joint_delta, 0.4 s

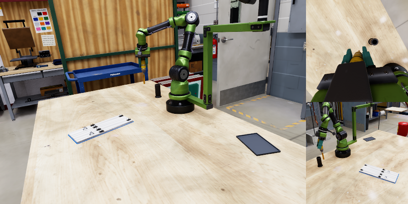R joints -8 -28 -54 124 -69 81 62, 88 -310 241, -11 -36 -93, -91 40 -5, 33. Camera 621 1013 473, -38 -86 -33, -90 43 -8

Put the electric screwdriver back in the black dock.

R580507498489459552515467
